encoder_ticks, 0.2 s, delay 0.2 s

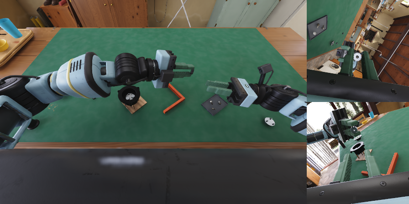R joints 61 76 -51 117 -9 38 -88, 451 -207 171, 26 97 -3, 92 -26 -30, 29. L joints 100 26 -79 110 -115 19 111, 488 -123 211, 21 -96 -21, 26 -15 95, 17. Torso joints 357. Head 0 59. Camera 199 0 481, 51 0 -86, 0 -100 0
2745,2910,1468,3376,1951,2477,1041,29,3187,2349,1145,3298,736,2268,3316,17,357,2048,2722

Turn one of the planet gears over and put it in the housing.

2733,2904,1475,3362,1981,2497,1036,29,3118,2270,1199,3264,622,2305,3413,13,355,2048,2722
